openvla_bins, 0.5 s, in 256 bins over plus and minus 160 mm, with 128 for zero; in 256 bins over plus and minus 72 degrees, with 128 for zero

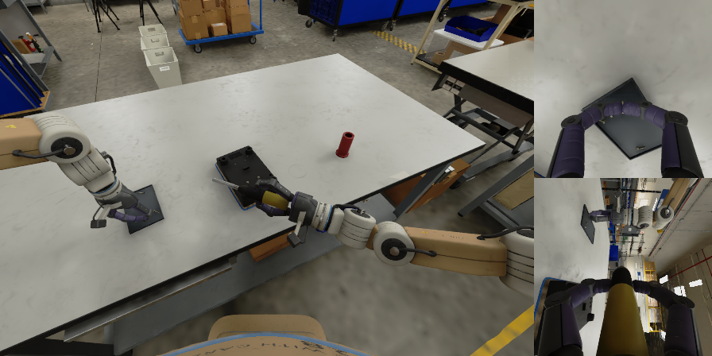R -31 34 513, -92 -30 23, 2 -63 -77, 23, tips 0 -22 130, 0 18 130. L -372 123 624, 0 64 77, -100 1 -1, 0, tips 0 7 129, 0 -7 129. Base. Head 0 50. Camera 574, 0 -64 -77

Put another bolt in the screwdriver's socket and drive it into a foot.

128 128 128 128 128 128 17 128 128 128 128 128 130 128 122 121 128 128 128 0 128 129 128 128 128 127 128 128 128 128 128
